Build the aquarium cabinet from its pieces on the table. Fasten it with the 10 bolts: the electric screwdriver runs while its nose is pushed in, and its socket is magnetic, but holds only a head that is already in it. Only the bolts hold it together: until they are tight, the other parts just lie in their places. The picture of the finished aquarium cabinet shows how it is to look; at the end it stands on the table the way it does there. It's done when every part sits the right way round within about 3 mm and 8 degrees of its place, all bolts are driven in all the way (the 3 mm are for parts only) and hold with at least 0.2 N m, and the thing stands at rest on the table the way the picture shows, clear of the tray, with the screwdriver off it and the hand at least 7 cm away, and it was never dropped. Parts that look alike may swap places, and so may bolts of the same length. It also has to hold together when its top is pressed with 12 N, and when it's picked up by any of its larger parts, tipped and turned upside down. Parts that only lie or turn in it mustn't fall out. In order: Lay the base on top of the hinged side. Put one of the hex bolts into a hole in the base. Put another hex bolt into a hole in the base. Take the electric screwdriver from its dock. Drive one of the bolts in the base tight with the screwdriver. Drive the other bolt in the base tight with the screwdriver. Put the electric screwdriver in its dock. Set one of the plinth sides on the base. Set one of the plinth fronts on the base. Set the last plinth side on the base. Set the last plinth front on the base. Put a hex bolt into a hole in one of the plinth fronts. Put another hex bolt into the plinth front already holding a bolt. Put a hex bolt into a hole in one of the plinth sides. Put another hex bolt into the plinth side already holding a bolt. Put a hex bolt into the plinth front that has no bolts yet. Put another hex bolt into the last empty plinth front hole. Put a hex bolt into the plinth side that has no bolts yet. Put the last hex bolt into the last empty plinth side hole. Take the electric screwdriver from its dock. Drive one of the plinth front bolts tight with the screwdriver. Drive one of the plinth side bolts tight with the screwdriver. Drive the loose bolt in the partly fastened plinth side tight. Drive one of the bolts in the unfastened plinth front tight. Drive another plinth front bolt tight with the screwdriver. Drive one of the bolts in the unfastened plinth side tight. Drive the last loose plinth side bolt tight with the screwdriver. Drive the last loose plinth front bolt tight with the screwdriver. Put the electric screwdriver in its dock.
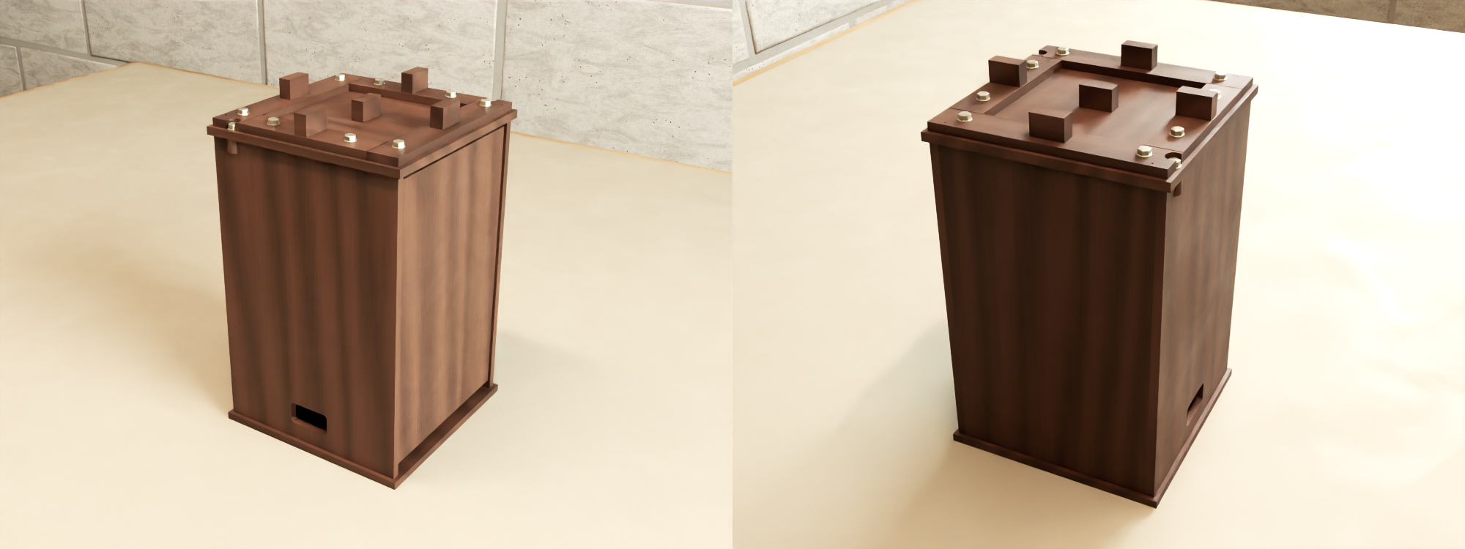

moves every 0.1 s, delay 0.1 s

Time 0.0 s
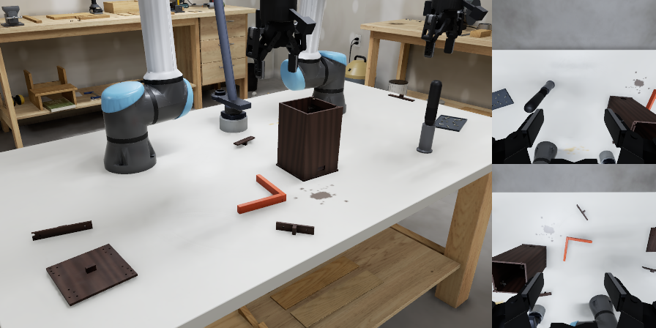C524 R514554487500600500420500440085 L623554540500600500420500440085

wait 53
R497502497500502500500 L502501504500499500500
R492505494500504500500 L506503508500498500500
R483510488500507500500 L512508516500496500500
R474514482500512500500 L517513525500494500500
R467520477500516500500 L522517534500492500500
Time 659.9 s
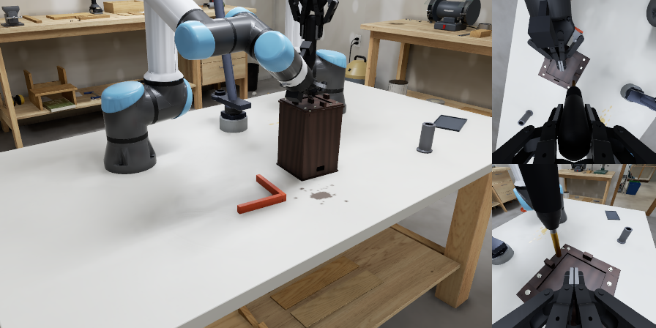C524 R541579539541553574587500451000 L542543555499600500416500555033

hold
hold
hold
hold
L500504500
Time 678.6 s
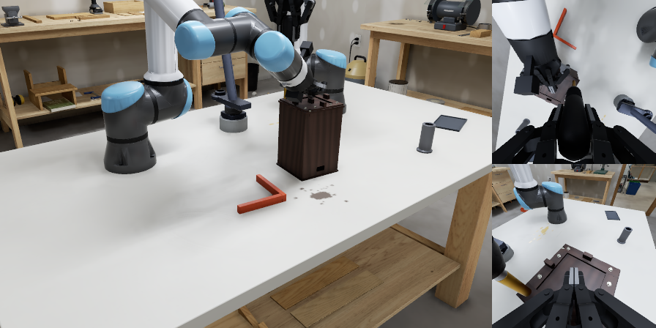C524 R541579539542553574587500451000 L525542545500600500416500555033

L500503499
hold
hold
hold
hold
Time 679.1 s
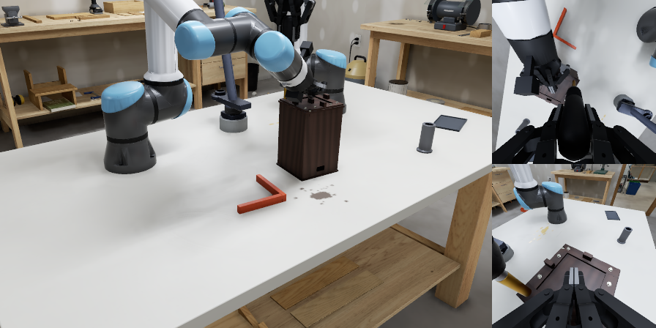C524 R541579539542553574587500451000 L525542545500600500416500555033

L500504500
hold
hold
hold
hold
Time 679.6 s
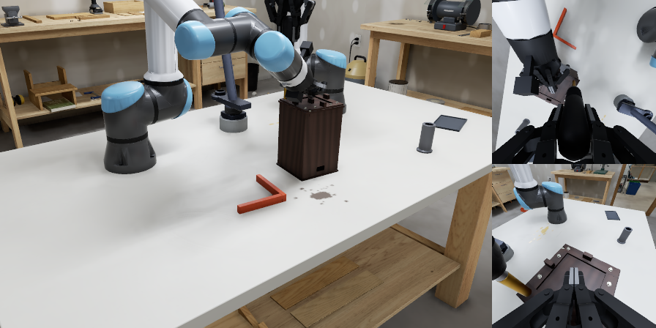C524 R541579539542553574587500451000 L525542545500600500416500555033

hold
hold
L499503500
hold
hold
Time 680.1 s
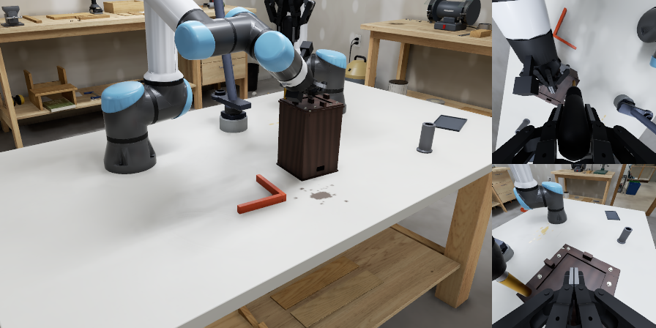C524 R541579539542553574587500451000 L525542545500600500416500555033

hold
hold
hold
L500503500
hold
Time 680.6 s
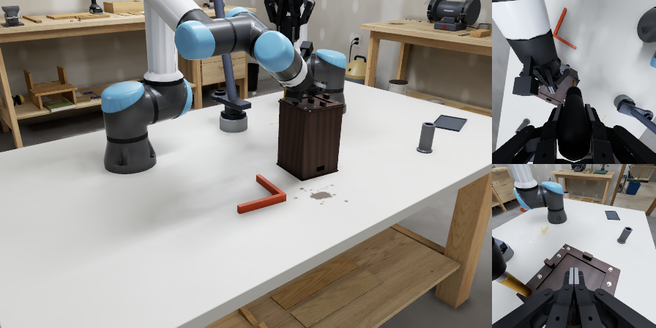C524 R541579539542553574587500451000 L525543545500600500416500555033

L500504500
hold
hold
hold
L499503500
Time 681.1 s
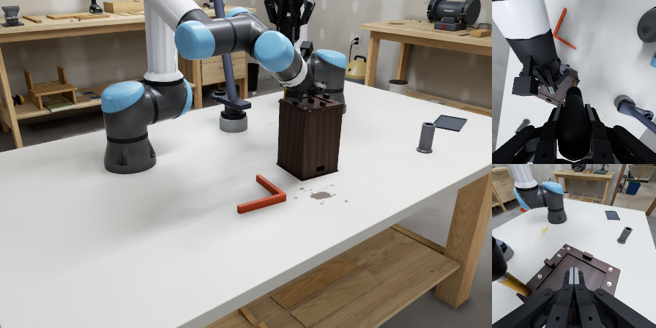C524 R541579539542553574587500451000 L525543545500600500416500555033

hold
hold
hold
hold
L500503500
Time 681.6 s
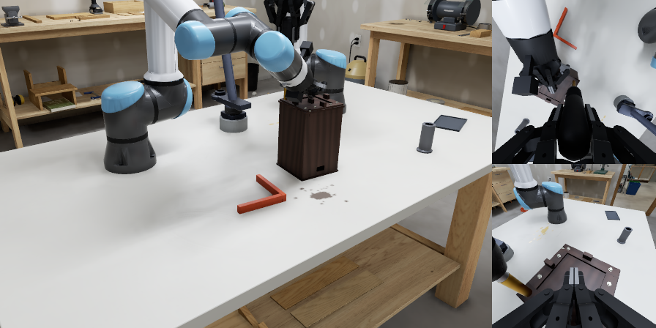C524 R541579539542553574587500451000 L525543545500600499416500554033

hold
hold
hold
hold
hold
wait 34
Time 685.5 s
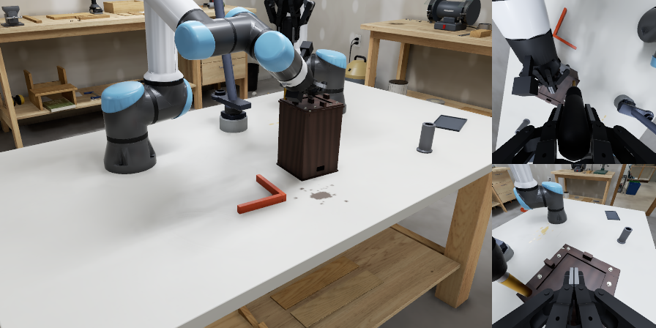C524 R541579539542553574587500451000 L525543545500600499416500555033

hold
hold
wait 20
L500502500
L499499500
L499496499
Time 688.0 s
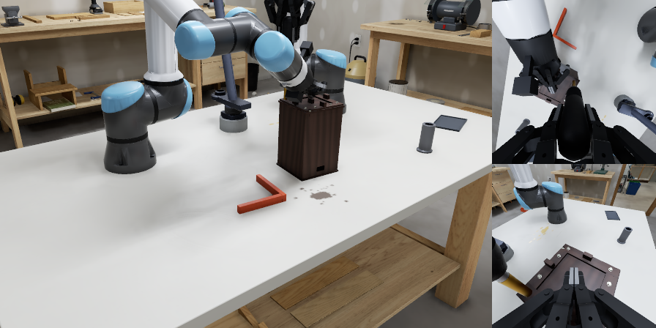C524 R541579539542553574587500451000 L525543545500600499416500555033

L500494500
L501491500
L502490501
L507490501500498500500
L516488503500495500500
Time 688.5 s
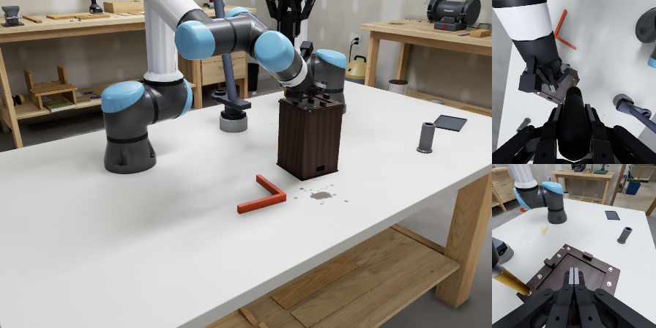C524 R541579539542553574587500451000 L526539545500600500416500554033

L528487506500493500500
L538488510501490500500
L546492512501488500500
L550496512500487499500
R499502500 L551501512500486499500
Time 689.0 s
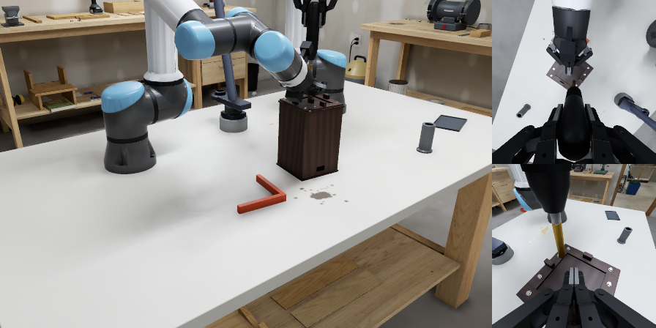C524 R541579539542553574587500451000 L544534549499600500408499539033

R499501500 L550505512500486499500
R499500500500500501514 L549508511500487499500
R500498500500500500508 L549509511500487499500
R500496499 L550512512501487500500
R498495497 L548515512501487499500
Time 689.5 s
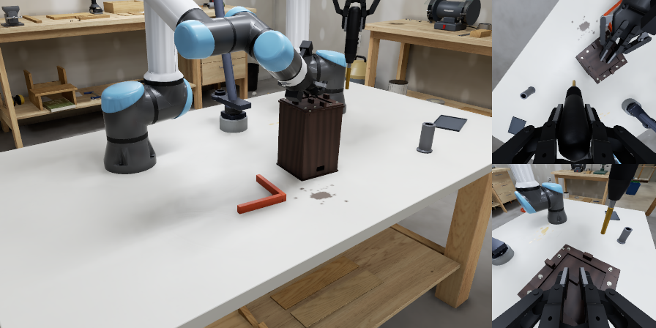C524 R541578539542552574587500451013 L572538555499600500401499515033

R495492492 L548517513500487499500
R492488487 L547516513500487499500
R488486481 L548516514500487499500
R482487474 L548519514501488499500
R477489468500499501516 L549519513500488500500
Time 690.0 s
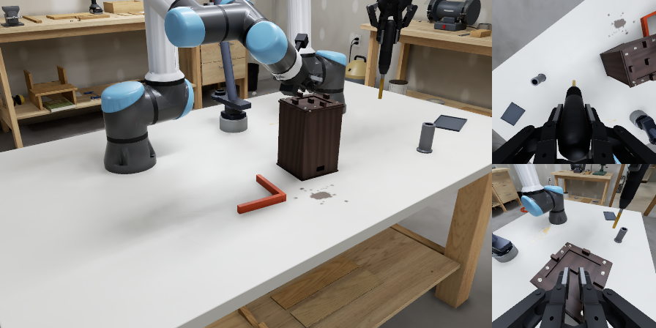C524 R537573532542553574587499451014 L598548562499600500400499490033

R472491462500499501500 L550518511500487499500
R470493461 L548516510500487499500
R469493461 L549518512501487499500
R473494467 L546518512501488499500
R477496472 L543519510500489499500
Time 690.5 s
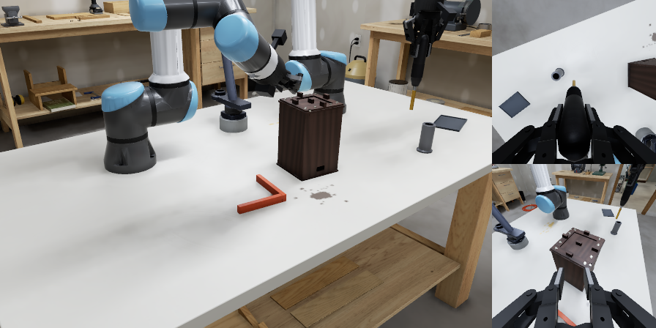C524 R521568512542553574587499451030 L624558568499600500406499467033

R483498479 L536518507500490500500
R490499487 L525515504500493500500
R496500494 L514511502500497499500
L506509501
L501505500
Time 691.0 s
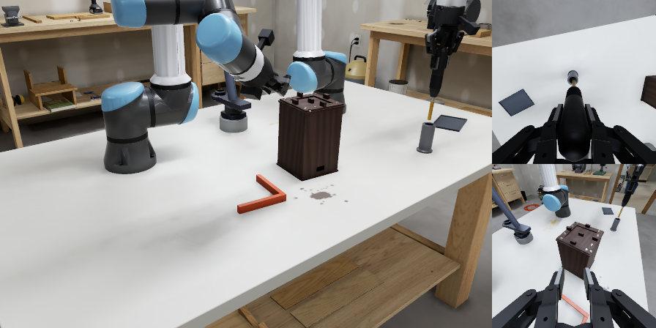C524 R515567504542553574587500451030 L639567571499600500411499455033

hold
L500499500
L500499500
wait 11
L500500500
L500505501
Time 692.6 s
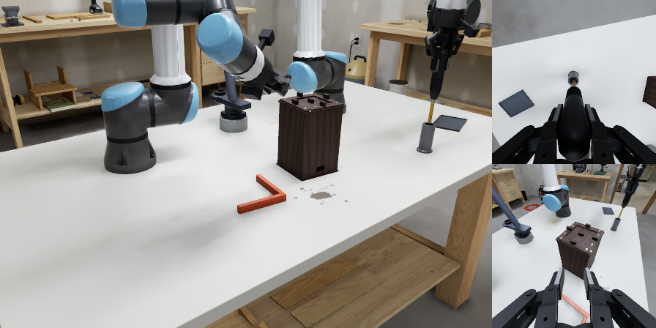C524 R515567504541553574587500451030 L639568571500600500411500455033

L501513501
L501524500
L501532499
L501536500
L501534501
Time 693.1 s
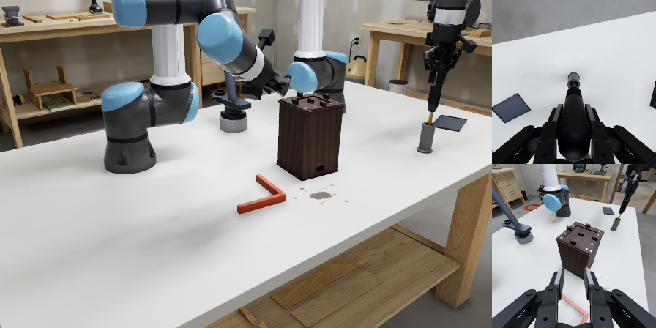C524 R515567504541553574587500451030 L639580571499600500411500455033

L501524501
L500516500
L500508500
L500504501
hold
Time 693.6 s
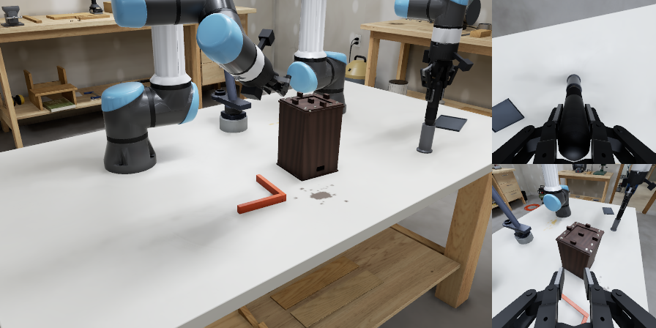C524 R515567504541553574587500451030 L639591571499600500411499455033

hold
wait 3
L500501500501499499515
hold
L500501500500500499500
hold
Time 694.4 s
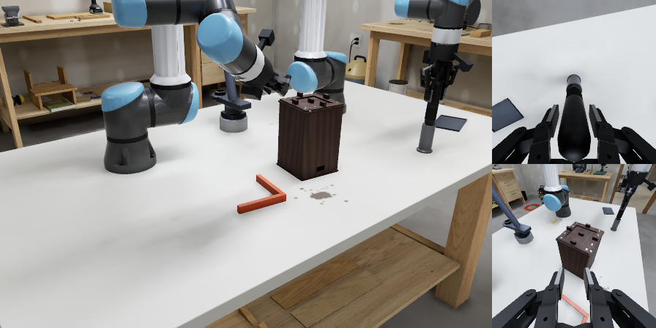C524 R515567504541553574587500451030 L639591571499600500411499455047

L500500501
hold
L500499500
L500495500
L500488500
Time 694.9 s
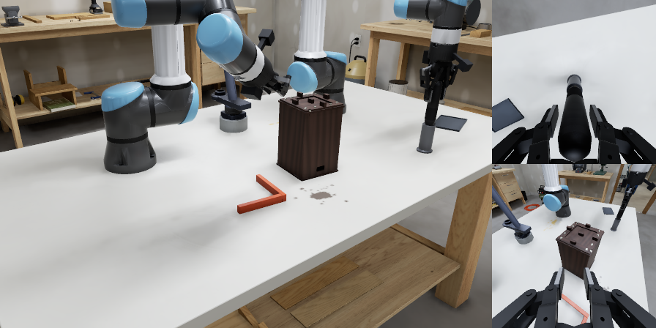C524 R515567504541553574587500451030 L639591572500600500411500455048

L501480500
L500474500
L499469499
L498466499
L500468499
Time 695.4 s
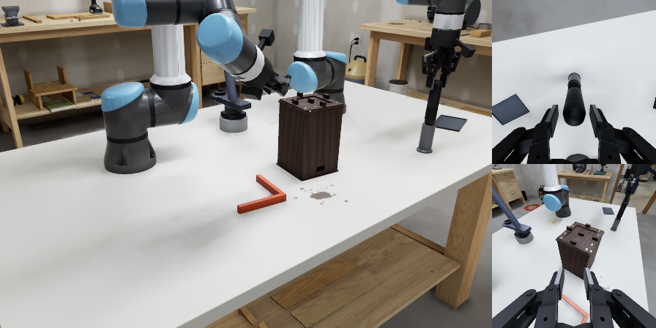C524 R515567504541553574587500451030 L639580571500600500411500455048

L501474500
L501482500
L500489500
L500495500
hold
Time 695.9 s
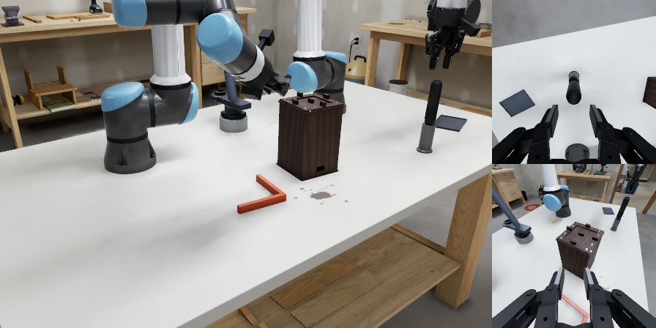C524 R515567504541553574587500451030 L639567571500600500411500455048

hold
hold
hold
hold
hold
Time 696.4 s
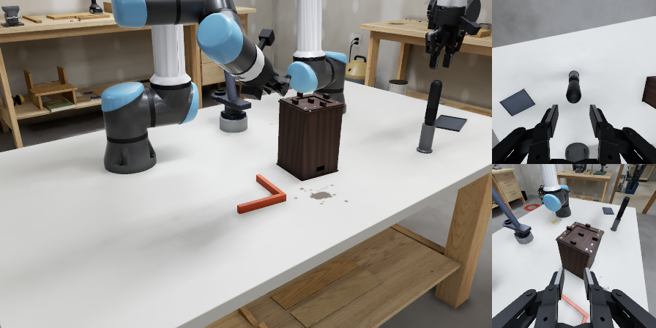C524 R515567504541553574587500451030 L639567571500600500411500455048

hold
hold
hold
hold
hold
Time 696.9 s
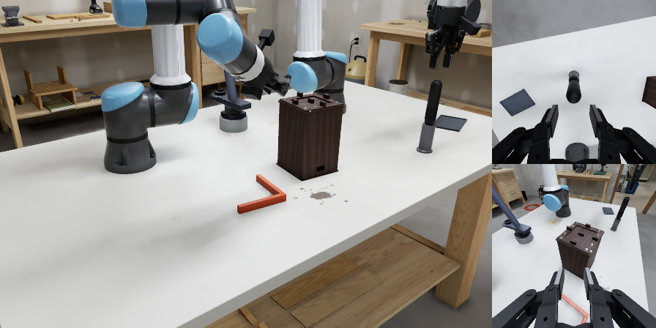C524 R515567504541553574587500451030 L639567571500600500411500455048

done
